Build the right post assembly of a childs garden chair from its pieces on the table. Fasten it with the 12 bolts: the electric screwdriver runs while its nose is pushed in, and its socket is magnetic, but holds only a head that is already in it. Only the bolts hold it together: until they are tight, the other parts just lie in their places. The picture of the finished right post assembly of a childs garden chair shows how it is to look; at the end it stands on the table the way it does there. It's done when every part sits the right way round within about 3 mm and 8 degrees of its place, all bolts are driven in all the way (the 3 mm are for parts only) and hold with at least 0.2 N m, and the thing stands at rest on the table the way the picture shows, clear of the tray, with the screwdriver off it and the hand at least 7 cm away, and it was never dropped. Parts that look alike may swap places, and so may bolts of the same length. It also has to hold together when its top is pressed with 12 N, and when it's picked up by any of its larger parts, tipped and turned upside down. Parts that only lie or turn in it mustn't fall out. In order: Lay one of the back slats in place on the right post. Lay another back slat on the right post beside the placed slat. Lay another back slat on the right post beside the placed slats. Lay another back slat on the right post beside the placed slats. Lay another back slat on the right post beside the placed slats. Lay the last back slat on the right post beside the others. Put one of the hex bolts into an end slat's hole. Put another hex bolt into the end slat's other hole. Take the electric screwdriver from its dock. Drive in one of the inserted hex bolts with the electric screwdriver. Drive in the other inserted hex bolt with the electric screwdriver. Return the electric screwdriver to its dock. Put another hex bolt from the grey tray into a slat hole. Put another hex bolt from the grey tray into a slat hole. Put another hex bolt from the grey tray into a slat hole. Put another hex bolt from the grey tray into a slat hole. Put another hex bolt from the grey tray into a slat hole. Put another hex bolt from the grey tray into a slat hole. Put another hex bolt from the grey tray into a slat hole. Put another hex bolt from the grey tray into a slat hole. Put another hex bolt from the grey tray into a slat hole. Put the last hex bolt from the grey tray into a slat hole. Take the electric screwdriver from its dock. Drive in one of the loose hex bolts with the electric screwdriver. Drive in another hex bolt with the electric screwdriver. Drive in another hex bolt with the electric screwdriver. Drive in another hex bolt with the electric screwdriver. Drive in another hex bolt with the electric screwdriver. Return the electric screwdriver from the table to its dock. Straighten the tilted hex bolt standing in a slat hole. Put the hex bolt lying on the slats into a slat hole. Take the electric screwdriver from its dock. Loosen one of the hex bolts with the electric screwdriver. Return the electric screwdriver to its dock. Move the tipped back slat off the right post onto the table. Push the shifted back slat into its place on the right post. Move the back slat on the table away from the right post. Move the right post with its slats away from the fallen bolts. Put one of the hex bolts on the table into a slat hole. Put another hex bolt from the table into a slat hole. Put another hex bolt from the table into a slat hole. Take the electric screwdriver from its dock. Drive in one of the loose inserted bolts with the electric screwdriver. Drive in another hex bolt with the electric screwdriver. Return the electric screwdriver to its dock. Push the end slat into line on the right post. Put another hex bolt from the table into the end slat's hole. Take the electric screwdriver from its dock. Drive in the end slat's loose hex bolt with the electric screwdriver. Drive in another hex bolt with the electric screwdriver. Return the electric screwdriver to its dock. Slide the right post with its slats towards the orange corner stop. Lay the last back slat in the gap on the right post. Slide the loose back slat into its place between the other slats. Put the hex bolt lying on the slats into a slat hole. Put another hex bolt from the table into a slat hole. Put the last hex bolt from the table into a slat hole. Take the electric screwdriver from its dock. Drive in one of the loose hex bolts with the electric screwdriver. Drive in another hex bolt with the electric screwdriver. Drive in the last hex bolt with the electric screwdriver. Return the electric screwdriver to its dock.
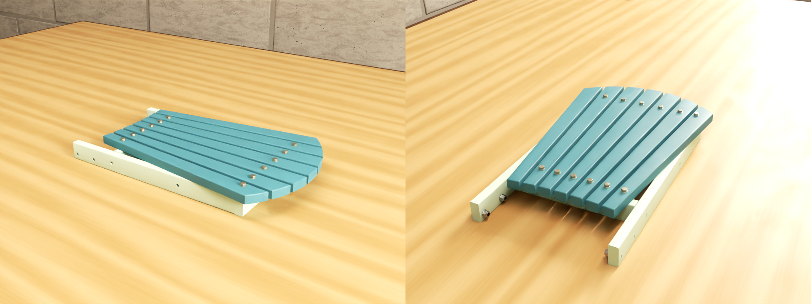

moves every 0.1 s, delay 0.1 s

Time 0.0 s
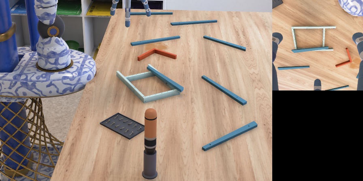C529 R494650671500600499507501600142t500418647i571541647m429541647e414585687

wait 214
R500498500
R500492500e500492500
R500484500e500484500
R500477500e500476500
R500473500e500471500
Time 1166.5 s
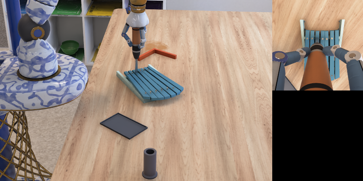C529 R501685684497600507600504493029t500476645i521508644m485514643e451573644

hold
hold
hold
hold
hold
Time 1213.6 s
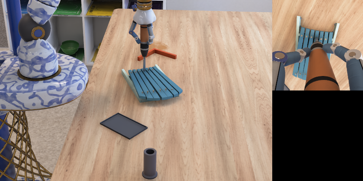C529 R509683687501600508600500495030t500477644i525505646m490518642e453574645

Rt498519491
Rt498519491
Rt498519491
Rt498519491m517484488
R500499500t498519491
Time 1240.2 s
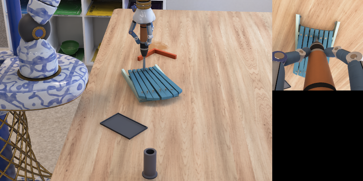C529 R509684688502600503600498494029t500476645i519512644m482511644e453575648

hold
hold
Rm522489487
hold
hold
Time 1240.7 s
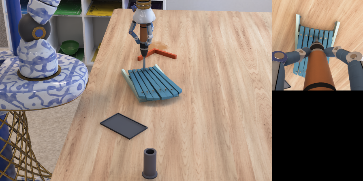C529 R509684688502600503600498494029t500476645i520512644m482511644e453575648

hold
hold
hold
hold
hold
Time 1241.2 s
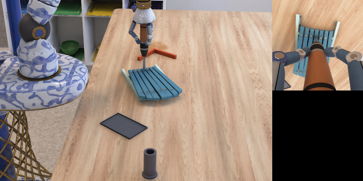C529 R509684688502600503600498494029t500476645i520511644m482511644e453575648

hold
hold
hold
hold
Ri480483487
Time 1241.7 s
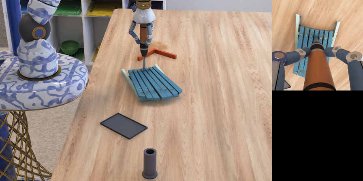C529 R509684688502600503600498494029t500476645i520511644m482511644e453575648

hold
hold
hold
Rm522488487
hold
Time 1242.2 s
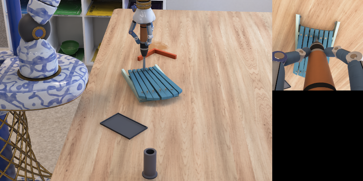C529 R509684688502600503600498494029t500476645i520511644m482511644e453575648

hold
hold
hold
R499500502501500500500m522488486
R500500501502500500500
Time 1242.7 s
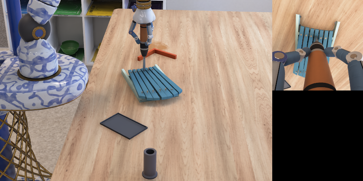C529 R509684688502600503600498494029t500476645i520511644m482511644e453575648

R500501500502500500500
R500500499502500500500t501519491
R501500498503499501500
R501500498i479484487
R501500497502500500500m521487487
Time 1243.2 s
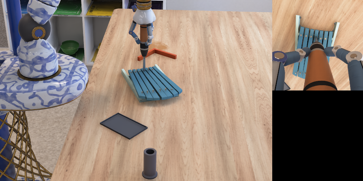C529 R509684688501600507600499495029t500476645i521510644m483511643e453575646

hold
R500500498501500500500
R500500499i477486486
Rt501520491m519487488
Rt501520491m519486488
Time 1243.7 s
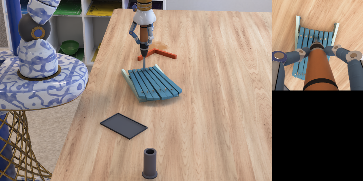C529 R510684687501600508600499495029t500476645i522510645m484511643e453575645

Rt501520491
Rt501520491i476487486
Rt501520490
Rt501520490m518486488
Rt501520490
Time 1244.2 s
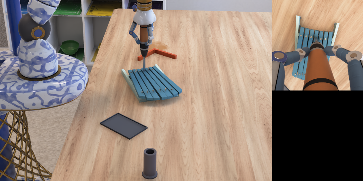C529 R510684687501600508600499495029t500476645i522510645m484511643e453575645

Rt501520491
R501501499t501520490
R500504499t501520490i476487486m518486488
R500507499t501520490i476488486
R500508499t501520490
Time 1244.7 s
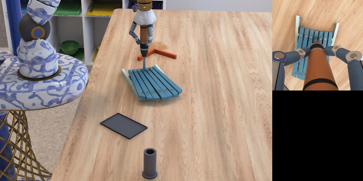C529 R510684687501600508600499495029t500476645i522510645m484510643e454575645

R501509499t501520491i474489486
R501510500t501519491i469496486m511479489
R501511500i471494487m514483489
R500512499
R500513499
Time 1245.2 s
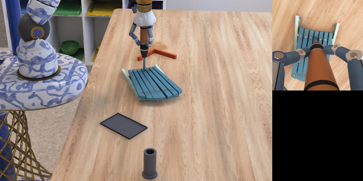C529 R510685687502600509600499495029t500476644i523507644m487514642e454575645

hold
R501514499
hold
hold
hold
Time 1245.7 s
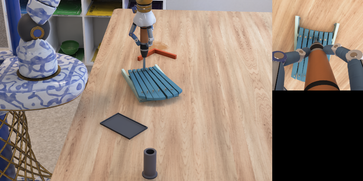C529 R510685687502600509600499495029t500476644i523507644m487514642e454575645

hold
hold
hold
hold
hold
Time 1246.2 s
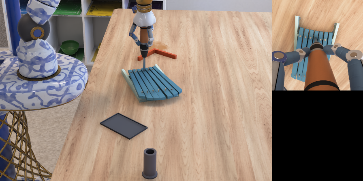C529 R510685687502600509600499495029t500476644i523507644m487514642e454575645

hold
hold
hold
hold
hold
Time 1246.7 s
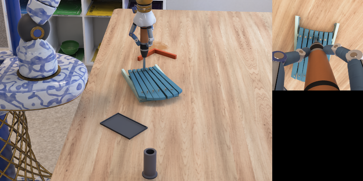C529 R510685687502600509600499495029t500476644i523507644m487514642e454575645

hold
hold
hold
hold
hold
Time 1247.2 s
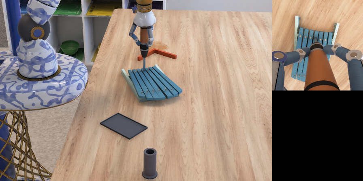C529 R510685687501600509600499495029t500476645i523507644m487514642e455575645

hold
hold
Ri474491487
R500514503
hold
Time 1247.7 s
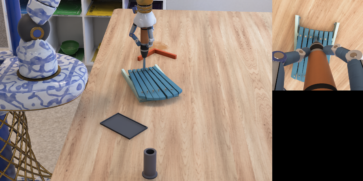C529 R510685686501599510600499495029t500476645i522507644m486514643e455575644

hold
Rm518484488
hold
hold
hold
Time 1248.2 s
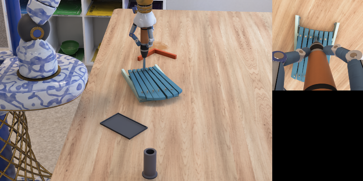C529 R510685686501599510600499495029t500476645i522508644m486514643e455575644

hold
hold
hold
hold
hold
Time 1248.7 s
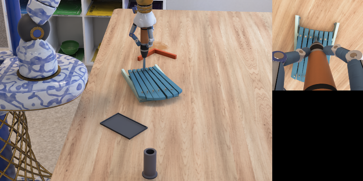C529 R510685686501599510600499495029t500476645i522508644m486514643e455575644

hold
hold
hold
hold
hold
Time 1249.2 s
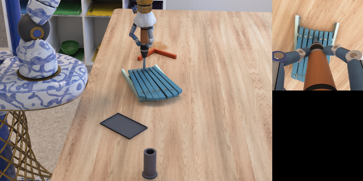C529 R510685686501599510600499495029t500476645i522508644m486514643e455575644

hold
hold
hold
hold
hold
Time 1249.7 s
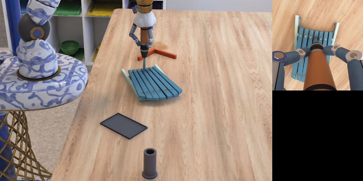C529 R510685686501599510600499495029t500476645i522508644m486514643e455575644

hold
hold
hold
hold
hold
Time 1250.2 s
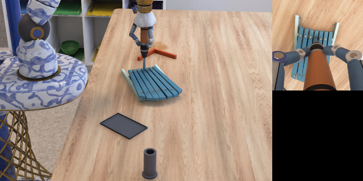C529 R510685686501599510600499495029t500476645i522508644m486514643e455575644

hold
hold
hold
hold
hold
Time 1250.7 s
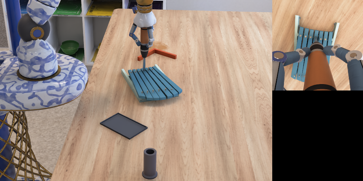C529 R510685686501599510600499495029t500476645i522508644m486514643e455575644

hold
hold
hold
hold
hold
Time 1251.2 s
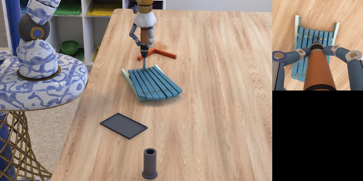C529 R510685686501599510600500495029t500476645i522508644m486514643e455575644

hold
hold
hold
hold
R499514504497500500500
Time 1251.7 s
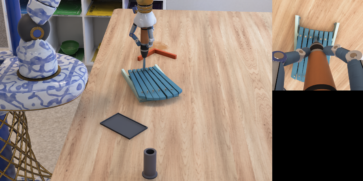C529 R510685686501599510600500495029t500476645i522508644m486514643e455575644

R499514505496500500500
R499514505
R499514505496500500500
R499514506496500500500
R499514506495500500500
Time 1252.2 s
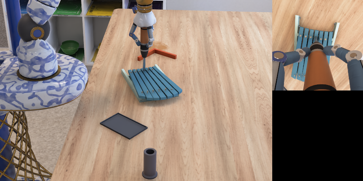C529 R510685687501600509600499495029t500476645i522508644m486514643e454575645

R499514506495500500500
R499514506495500500500
hold
hold
hold
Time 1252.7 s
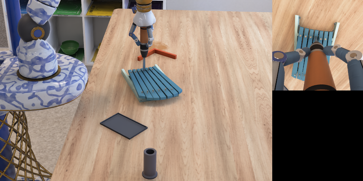C529 R510685687502600508600498494029t500476645i522508644m485514643e454575646

hold
hold
hold
hold
hold
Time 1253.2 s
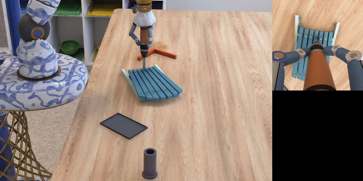C529 R510685687502600507600498494029t500476645i521508644m485514643e454575646

hold
hold
hold
hold
hold
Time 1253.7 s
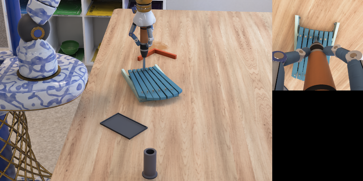C529 R510685687502600508600498494029t500476645i521508644m485514643e454575646

hold
hold
hold
hold
hold
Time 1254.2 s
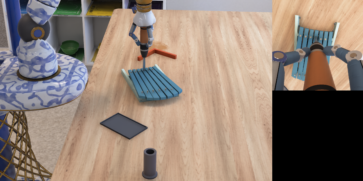C529 R510685687502600508600498494029t500476645i521509644m485514643e454575646

hold
hold
hold
hold
hold
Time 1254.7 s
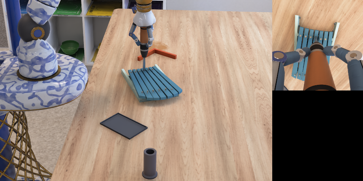C529 R510685687502600508600498494029t500476645i521509644m485514644e454575646

hold
hold
hold
hold
hold
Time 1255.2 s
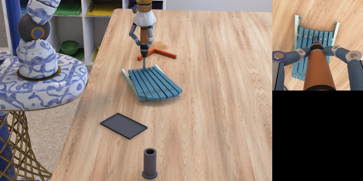C529 R510685687502600508600499494029t500476645i521509644m485514644e454575646

hold
hold
hold
hold
hold
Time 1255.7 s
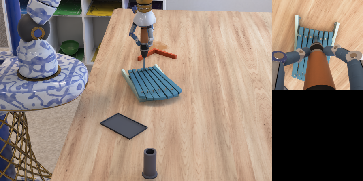C529 R510685687502600508600499494029t500476645i521509644m485514644e454575646

hold
hold
hold
hold
hold
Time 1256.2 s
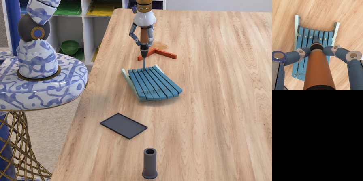C529 R510685687502600508600499494029t500476645i521509644m485514644e454575646

hold
hold
hold
hold
hold
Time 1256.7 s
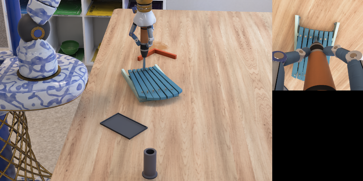C529 R510685687502600508600499494029t500476645i521509644m485514644e454575646

hold
hold
hold
hold
hold
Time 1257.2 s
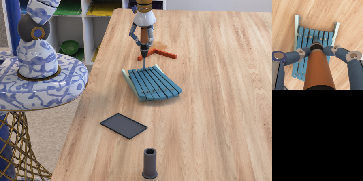C529 R510685687502600508600499494029t500476645i521509644m485514644e454575646

hold
hold
hold
hold
hold
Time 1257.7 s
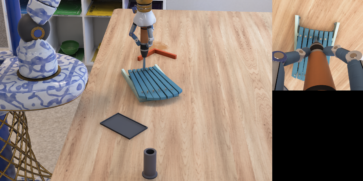C529 R510685687502600508600499494029t500476645i521509644m485514644e454575646

hold
hold
hold
hold
hold
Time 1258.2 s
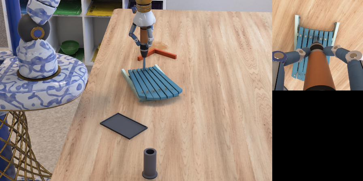C529 R510685687502600508600498494029t500476645i521509644m485514644e454575646

hold
hold
hold
hold
hold
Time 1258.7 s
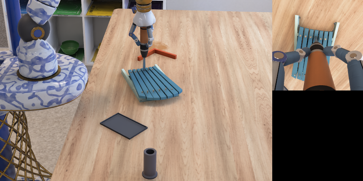C529 R510685687502600508600498494029t500476645i521509644m485514644e454575646

hold
hold
hold
hold
hold
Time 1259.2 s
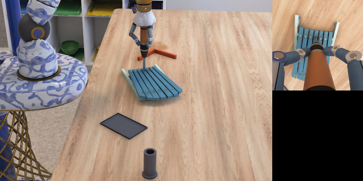C529 R510685687502600508600498494029t500476645i521509644m485514644e454575646

hold
hold
hold
hold
hold
